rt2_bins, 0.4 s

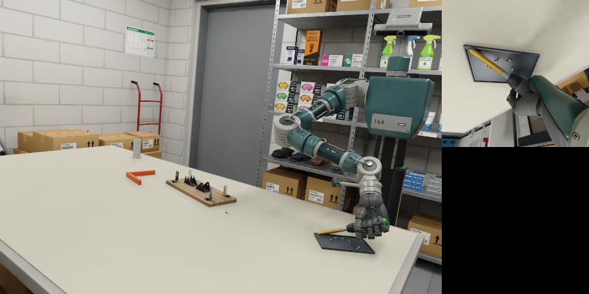R 538 82 59, 95 19 -23, -27 26 -93, 0, tips 35 64 102, 20 38 67, 5 38 66, -10 35 60, -22 34 58. Base. Camera 1481 265 420, -79 -58 -18, -60 79 9

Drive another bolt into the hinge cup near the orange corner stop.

0 128 123 135 137 97 113 255 128 128 128 128 128 128 128 128 128 128 128 128 128 128 128 128 128 128
